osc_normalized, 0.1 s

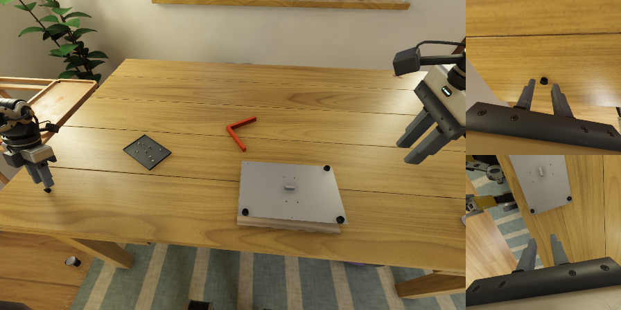R 370 -270 282, 0 0 -100, 100 -8 0, 27. L 380 585 41, -33 9 -94, -25 -97 0, 32. Base. Head 5 50. Camera 117 7 534, 64 6 -77, 10 -100 0

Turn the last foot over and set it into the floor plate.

[0.000, 0.000, 0.000, 0.000, 0.000, 0.000, 0.51, 0.000, 0.001, -0.026, -0.002, 0.014, 0.042, 0.42, 0.000, 0.000, 0.000, 0.000, 0.000]
